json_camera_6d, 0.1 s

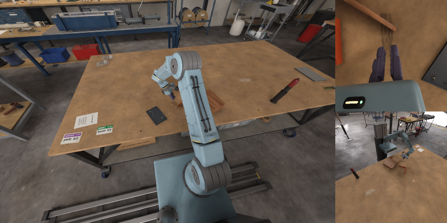R 40 -100 834, 49 67 56, -37 74 -56, 11. Base. Camera 676, 0 -61 -79
{"arm": {"position": [0.040, -0.100, 0.834], "rotation": [0.789, -0.073, -0.610, -0.367, 0.741, -0.563], "gripper": 0.011}, "base": [0.000, 0.000, 0.000]}

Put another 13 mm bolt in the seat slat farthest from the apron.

{"arm": {"position": [-0.011, -0.080, 0.826], "rotation": [0.873, 0.103, -0.478, -0.392, 0.731, -0.558], "gripper": 0.011}, "base": [0.000, 0.000, 0.000]}
